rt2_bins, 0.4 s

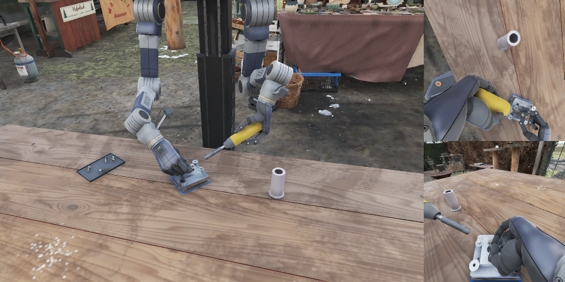R 475 57 47, -32 55 -77, 86 50 0, 0, tips 18 40 106, 20 55 108, 7 45 62, -10 43 56, -22 42 51. L 381 212 140, 46 -78 -43, -1 -49 87, 24, tips 15 -25 125, 23 -65 124, 6 -64 123, -10 -43 56, -21 -42 51. Base. Camera 1216 359 662, -81 -24 -54, -26 96 -4

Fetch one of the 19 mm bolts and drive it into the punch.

0 128 128 128 128 128 128 255 128 128 128 128 128 128 128 128 128 128 128 128 128 128 128 128 128 128 128 128 128 230 128 128 128 128 128 128 128 128 128 128 128 128 128 128 128 128 128 128
